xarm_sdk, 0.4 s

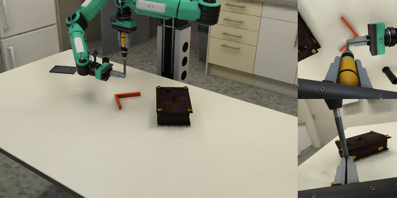R 547 150 133, -34 94 -10, 94 34 0, 2. L 543 160 290, 0 0 -100, 0 -100 0, 30. Base. Camera 1821 1258 860, -71 -53 -45, -60 80 1
right.set_servo_cartesian([547.4, 149.8, 133.4, -178.1, -84.5, 108.2])
right.set_gripper_position(14)
left.set_servo_cartesian([543.1, 160.2, 289.9, 179.7, 0.0, 0.0])
left.set_gripper_position(229)
base.move(0.0, 0.0, 0.0)

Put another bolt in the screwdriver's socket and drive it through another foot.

right.set_servo_cartesian([546.8, 149.6, 134.8, -178.3, -84.8, 108.6])
right.set_gripper_position(0)
left.set_servo_cartesian([541.3, 161.0, 292.4, 179.9, -0.5, -0.1])
left.set_gripper_position(155)
base.move(0.0, -0.1, 0.0)
